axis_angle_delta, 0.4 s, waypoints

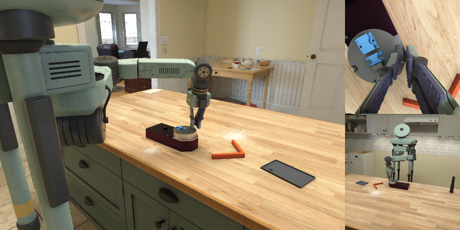R 764 76 859, 9 19 -98, 90 -43 0, 12. Base. Camera 0 -513 1222, 69 65 -32, 69 -73 -1

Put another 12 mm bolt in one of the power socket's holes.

position: -0.3 -0.4 0.0; rotation: 0.90 -0.43 0.01 16.6
base: 0.0 0.0 0.0
